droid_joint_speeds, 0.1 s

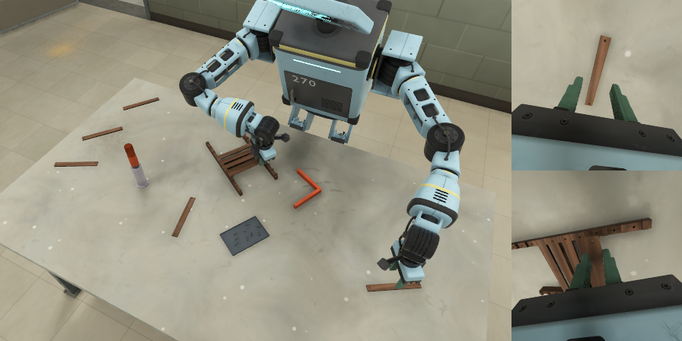R joints 96 29 -96 116 76 -94 124, 352 -120 56, -13 -18 -97, 55 80 -22, 20. L joints 108 41 -103 46 -81 75 -56, 622 460 85, 0 0 -100, -87 -50 0, 46. Torso joints 429. Base. Camera 1219 277 1118, -58 -28 -76, -43 90 0

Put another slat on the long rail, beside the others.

[-0.04, -0.12, -0.06, -0.13, -0.01, -0.06, 0.02, 1.00, 0.00, 0.00, 0.00, 0.00, 0.00, 0.00, 0.00, 0.58, 0.000, 0.000, 0.000, 0.00]
